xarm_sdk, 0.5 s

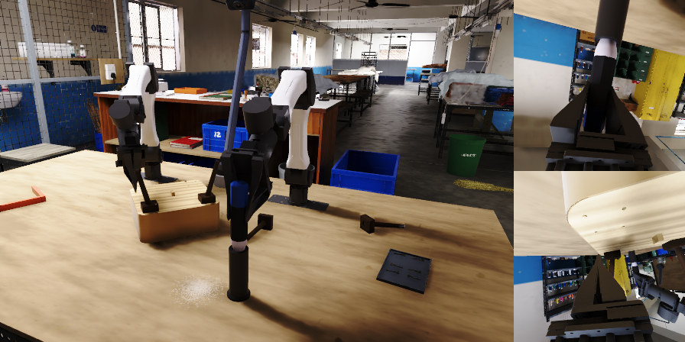R 409 -73 868, 51 54 -68, -72 69 0, 0. L 581 334 936, 91 7 -42, -7 100 2, 34. Camera 1135 604 1220, -88 -37 -30, -39 92 2
right.set_servo_cartesian([408.6, -72.9, 867.9, 179.6, 47.5, -133.9])
right.set_gripper_position(0)
left.set_servo_cartesian([581.4, 334.0, 936.3, 177.7, 65.2, -178.2])
left.set_gripper_position(382)

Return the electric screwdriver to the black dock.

right.set_servo_cartesian([408.8, -72.9, 868.2, 179.6, 47.3, -133.9])
left.set_servo_cartesian([581.5, 333.8, 936.0, 177.7, 65.2, -178.2])
left.set_gripper_position(654)
